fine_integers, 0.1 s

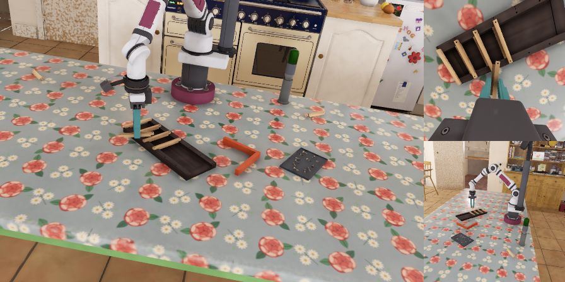R 436 -93 55, -3 2 -100, 93 38 -2, 14. Camera 1395 191 644, -86 -6 -51, -13 98 12
43592,-9268,5546,-17363,-25784,-46,1405

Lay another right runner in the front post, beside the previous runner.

44144,-4384,5713,-14670,-27328,-149,958
